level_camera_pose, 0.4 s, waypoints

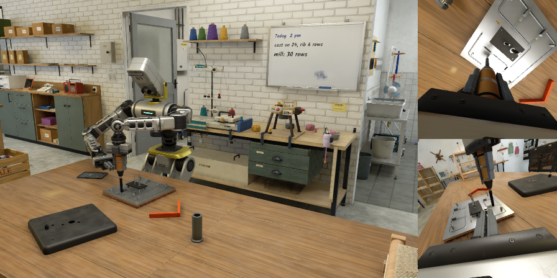R -514 566 1680, 60 14 -79, -79 -1 -61, 3. L -427 516 1542, 0 100 0, 98 0 -20, 35. Base. Camera 666, 0 24 97, 100 0 0
R372642670560514421421499439003 L393629635500600500598500480035 B500500500

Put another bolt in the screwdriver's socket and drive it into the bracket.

R372642670560514421421499439000 L393621637500600500598500480000
